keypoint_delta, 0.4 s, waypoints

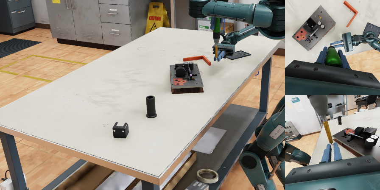R 347 667 1829, -52 21 -83, -85 0 53, 9. L 336 493 1826, -12 97 21, 85 -1 52, 34. Base. Camera 776, -3 42 91, 100 7 0

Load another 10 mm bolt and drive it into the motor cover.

R529482541506523503499529510 L478470498470501482528500518 B500500500
